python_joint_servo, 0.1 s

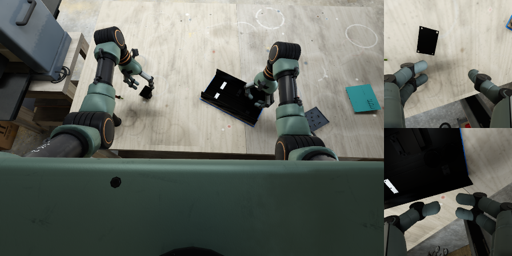R joints 22 6 74 13 -107 135, 498 -254 139, -18 12 -98, -70 -71 4, 21, tips 0 -19 130, 12 19 131, -12 18 131. L joints 32 4 61 16 -97 75, 568 216 146, -8 -23 -97, -24 -94 24, 63, tips 0 41 145, 12 -40 146, -12 -40 146. Torso joints 855. Base. Camera 110 1 830, 36 0 -93, 1 -100 0
right.servo_j([0.392, 0.103, 1.299, 0.223, -1.869, 2.351])
right.gripper.move(0.021)
right.move_thumb(0.000, -0.019, 0.130)
right.move_index(0.012, 0.019, 0.131)
right.move_middle(-0.012, 0.018, 0.131)
left.servo_j([0.562, 0.064, 1.056, 0.285, -1.697, 1.309])
left.gripper.move(0.063)
left.move_thumb(0.000, 0.041, 0.145)
left.move_index(0.012, -0.040, 0.146)
left.move_middle(-0.012, -0.040, 0.146)
torso.move(0.855)
base.move(0.000, 0.000, 0.000)

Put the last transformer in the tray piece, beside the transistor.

right.move_middle(-0.012, 0.018, 0.130)
left.servo_j([0.514, 0.077, 1.065, 0.168, -1.611, 1.184])
left.gripper.move(0.064)
left.move_thumb(0.000, 0.040, 0.145)
left.move_index(0.012, -0.039, 0.146)
left.move_middle(-0.012, -0.039, 0.146)
